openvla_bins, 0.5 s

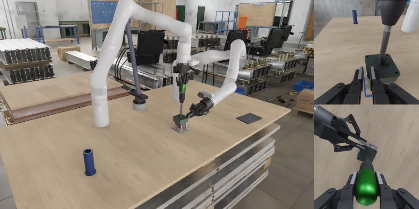R 143 -92 1239, 1 93 37, -51 33 -80, 32. L 197 59 1297, -81 51 -29, -49 -34 80, 12. Camera 645, 1 -92 -38

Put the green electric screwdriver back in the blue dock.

128 128 128 128 128 128 68 128 128 128 128 128 128 36
